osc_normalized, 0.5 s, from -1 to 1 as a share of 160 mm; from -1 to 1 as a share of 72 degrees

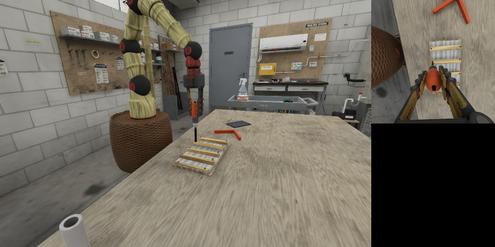R 412 -71 951, 2 -1 -100, 100 -8 2, 33. Base. Camera 712 -817 1141, -41 86 -29, 91 42 -3

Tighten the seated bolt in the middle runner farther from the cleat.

[0.000, 0.000, 0.000, 0.000, 0.000, 0.000, 0.64, 0.000, 0.000, 0.000]
